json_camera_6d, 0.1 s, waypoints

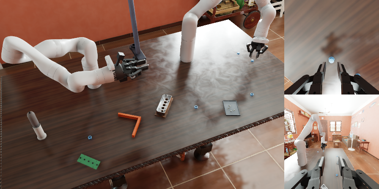R 1 -136 1225, 93 -28 23, 36 65 -67, 36. L 744 -266 1754, 4 71 70, -96 -18 24, 30. Camera 1132, -4 -71 -70
{"right": {"position": [0.001, -0.136, 1.225], "rotation": [-0.037, -0.712, -0.701, 0.360, 0.646, -0.674], "gripper": 0.036}, "left": {"position": [0.744, -0.266, 1.754], "rotation": [-0.292, 0.682, -0.671, -0.955, -0.176, 0.237], "gripper": 0.030}}

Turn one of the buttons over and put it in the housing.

{"right": {"position": [0.001, -0.136, 1.225], "rotation": [-0.035, -0.711, -0.702, 0.360, 0.646, -0.673], "gripper": 0.035}, "left": {"position": [0.745, -0.254, 1.766], "rotation": [-0.292, 0.682, -0.671, -0.955, -0.176, 0.237], "gripper": 0.030}}
